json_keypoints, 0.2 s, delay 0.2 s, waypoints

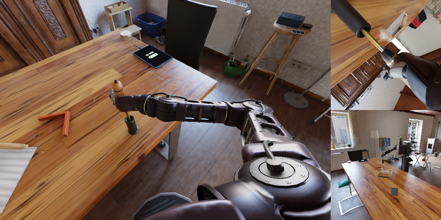R 515 -32 196, 99 10 -7, -11 97 -19, 0, tips 16 58 95, 18 62 105, 4 35 103, -10 47 101, -23 56 92. Base. Head -24 53. Camera 119 -32 578, 55 -24 -80, -41 -91 0
{"arm": {"points": [396.1, -43.4, 204.7, 516.4, -41.5, 198.3, 514.2, -22.0, 194.4], "thumb": [15.8, 58.3, 95.4], "index": [18.2, 61.9, 104.8], "middle": [4.2, 35.2, 103.0], "ring": [-10.1, 46.6, 100.7], "little": [-22.6, 56.0, 92.1]}, "base": [0.0, 0.0, 0.000], "head": [-0.419, 0.926]}

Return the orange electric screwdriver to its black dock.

{"arm": {"points": [396.2, -43.5, 169.2, 516.4, -41.5, 162.2, 514.2, -22.0, 158.4], "thumb": [20.2, 82.9, 73.8], "index": [16.8, 46.2, 101.5], "middle": [4.3, 28.9, 99.4], "ring": [-10.1, 46.5, 100.6], "little": [-23.4, 56.4, 92.1]}, "base": [-0.2, -0.1, -0.001]}
